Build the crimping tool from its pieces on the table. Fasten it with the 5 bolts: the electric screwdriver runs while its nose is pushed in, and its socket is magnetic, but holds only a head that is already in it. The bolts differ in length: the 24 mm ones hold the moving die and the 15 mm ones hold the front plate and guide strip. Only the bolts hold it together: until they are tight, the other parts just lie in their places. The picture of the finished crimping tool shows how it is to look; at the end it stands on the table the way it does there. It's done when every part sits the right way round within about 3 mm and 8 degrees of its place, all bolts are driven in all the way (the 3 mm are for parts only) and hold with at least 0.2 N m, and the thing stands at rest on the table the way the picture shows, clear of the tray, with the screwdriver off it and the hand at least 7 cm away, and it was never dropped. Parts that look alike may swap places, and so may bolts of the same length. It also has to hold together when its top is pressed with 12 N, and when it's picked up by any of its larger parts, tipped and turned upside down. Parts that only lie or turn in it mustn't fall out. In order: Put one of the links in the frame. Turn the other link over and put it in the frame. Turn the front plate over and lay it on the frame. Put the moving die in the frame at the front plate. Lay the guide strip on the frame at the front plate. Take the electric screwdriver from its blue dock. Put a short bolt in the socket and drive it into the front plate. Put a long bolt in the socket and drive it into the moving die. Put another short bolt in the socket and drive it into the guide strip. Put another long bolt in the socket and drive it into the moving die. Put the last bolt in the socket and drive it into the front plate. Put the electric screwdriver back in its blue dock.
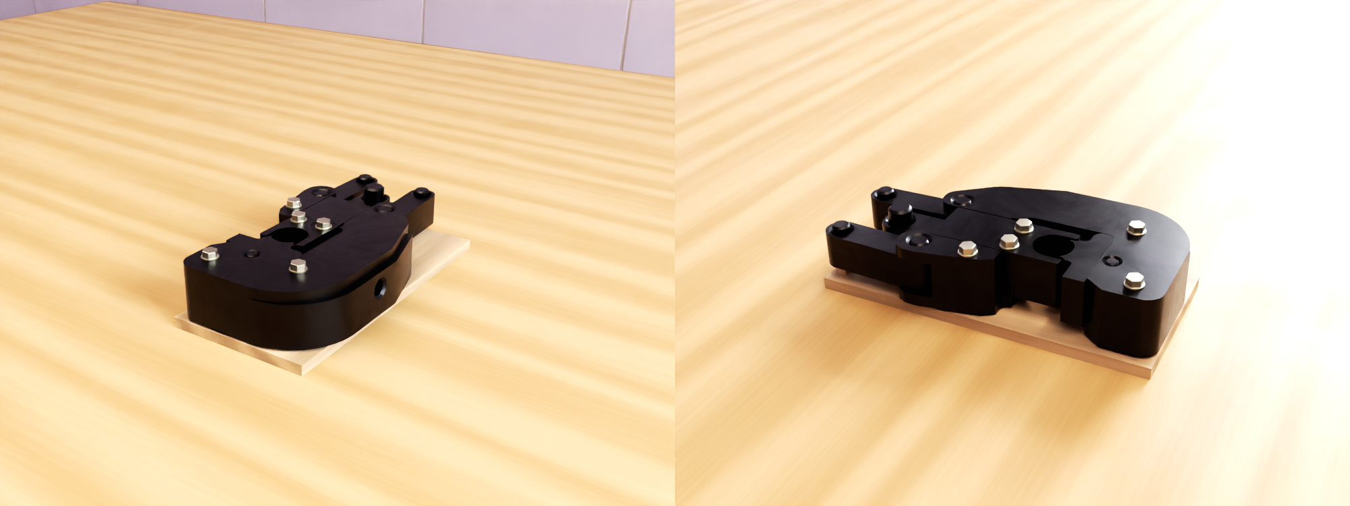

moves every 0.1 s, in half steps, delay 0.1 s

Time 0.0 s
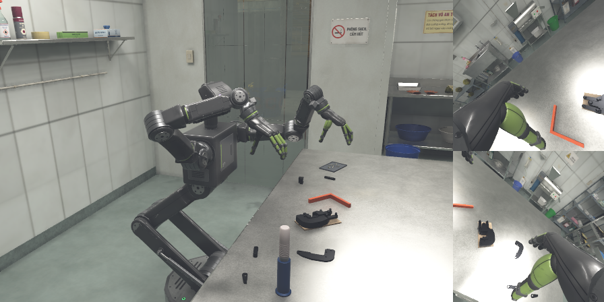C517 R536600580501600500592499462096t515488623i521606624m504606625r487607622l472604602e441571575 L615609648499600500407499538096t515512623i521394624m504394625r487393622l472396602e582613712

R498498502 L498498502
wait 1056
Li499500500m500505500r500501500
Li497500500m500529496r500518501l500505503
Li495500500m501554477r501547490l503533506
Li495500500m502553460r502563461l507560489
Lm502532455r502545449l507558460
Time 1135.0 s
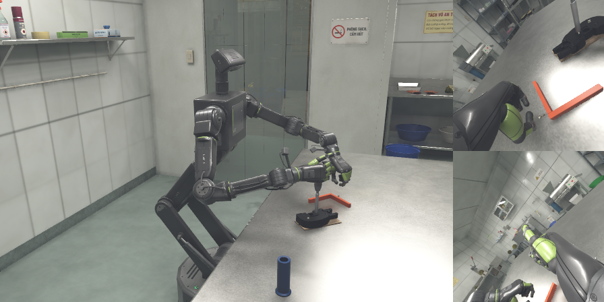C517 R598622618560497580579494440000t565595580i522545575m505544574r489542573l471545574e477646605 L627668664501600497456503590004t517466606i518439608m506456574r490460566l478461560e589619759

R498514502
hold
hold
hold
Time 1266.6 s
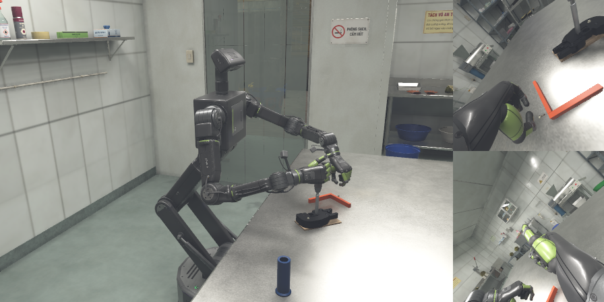C517 R598624618560495580579489440000t566594580i522543573m505541572r489539571l471543572e484655620 L627668664501600497456503590004t517466606i518439608m506456574r490460566l478461560e589619759

R500506500
hold
R498506500
R498508500
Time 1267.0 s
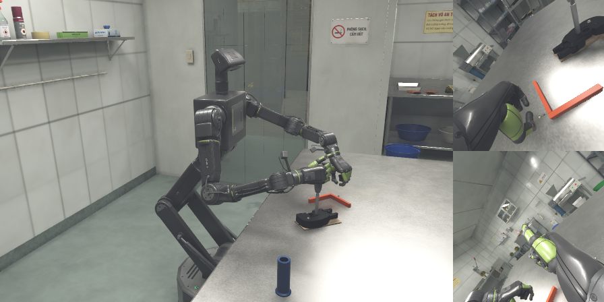C517 R598624618560495580579489440000t566594580i522543573m505541572r489539571l471543572e484656620 L627668664501600497456503590004t517466606i518439608m506456574r490460566l478461560e589619759

hold
hold
hold
hold
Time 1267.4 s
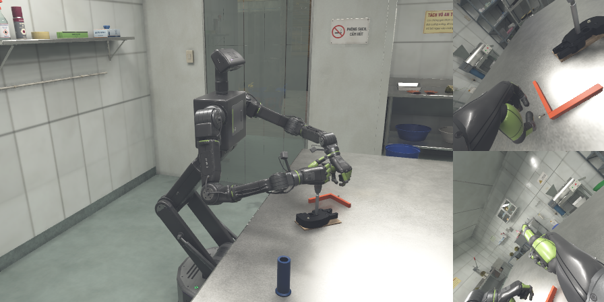C517 R598624617560495580579489440000t566594580i522543573m505541572r489539571l471543572e484656620 L627668664501600497456503590004t517466606i518439608m506456574r490460566l478461560e589619758

hold
hold
hold
hold
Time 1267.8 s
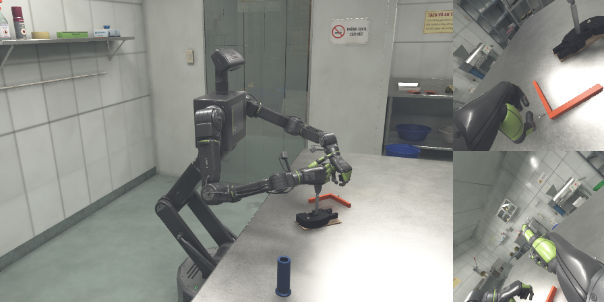C517 R598624617560495580579489440000t566594580i522543573m505541572r489539571l471543572e484656620 L627668664501600497456503590004t517466606i518439608m506456574r490460566l478461560e589619758

hold
hold
hold
Rm500501495
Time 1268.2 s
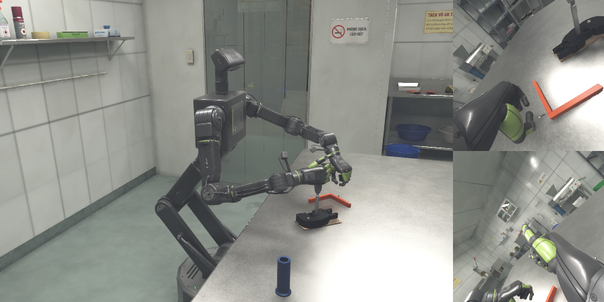C517 R598624618560495580579489440000t566594580i522542573m505541572r489539571l471543572e484656620 L627668664501600497456503590004t517466606i518439608m506456574r490460566l478461560e589619758

Ri501500496r499501495l500500498
hold
hold
Rr500501495
hold
